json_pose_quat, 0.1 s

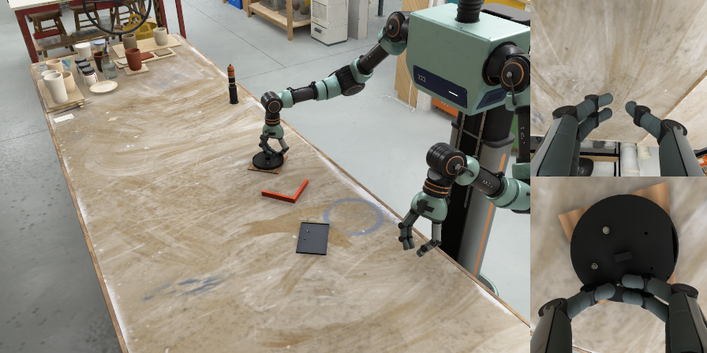R 452 -505 21, 0 0 -100, 53 -85 0, 8, tips 0 -13 130, 12 12 131, -12 12 131. L 500 359 226, 36 10 -93, -18 98 4, 17, tips 0 18 146, 12 -16 146, -12 -16 146. Base. Camera 1214 1045 1108, -34 -75 -57, -89 45 -6
{"right": {"position": [0.452, -0.505, 0.021], "rotation": [0.001, -0.961, -0.278, 0.000], "gripper": 0.008, "thumb": [0.000, -0.013, 0.130], "index": [0.012, 0.012, 0.131], "middle": [-0.012, 0.012, 0.131]}, "left": {"position": [0.500, 0.359, 0.226], "rotation": [0.185, -0.087, 0.978, 0.036], "gripper": 0.017, "thumb": [0.000, 0.018, 0.146], "index": [0.012, -0.016, 0.146], "middle": [-0.012, -0.016, 0.146]}, "base": [0.000, 0.000, 0.000]}

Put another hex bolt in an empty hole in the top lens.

{"right": {"position": [0.452, -0.506, 0.024]}, "left": {"index": [0.012, -0.015, 0.146]}}
